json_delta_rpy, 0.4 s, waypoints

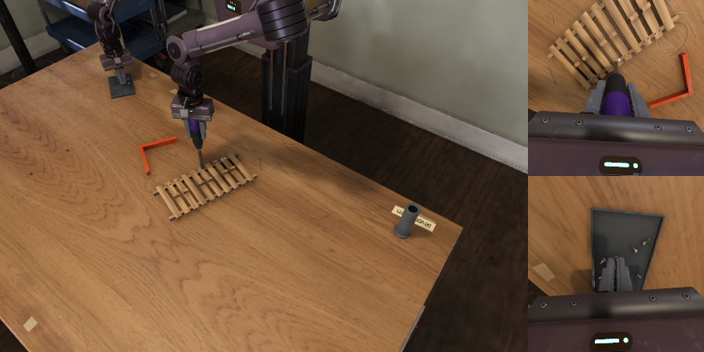R 270 -541 31, -2 -5 -100, 93 -38 0, 2. L 421 43 171, 1 1 -100, 51 -86 0, 31. Base. Camera 994 727 964, -53 -40 -75, -61 79 1

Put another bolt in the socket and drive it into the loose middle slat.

{"right": {"position": {"x": 27.0, "y": 72.4, "z": 22.5}, "rotation": {"roll": 7.4, "pitch": -2.1, "yaw": 0.7}, "grip": 0.00}, "left": {"position": {"x": 0.3, "y": 0.5, "z": -4.7}, "rotation": {"roll": -0.2, "pitch": 0.1, "yaw": 0.0}, "grip": 0.00}, "base": {"forward": -0.1, "left": 0.2, "turn_left": 0.0}}
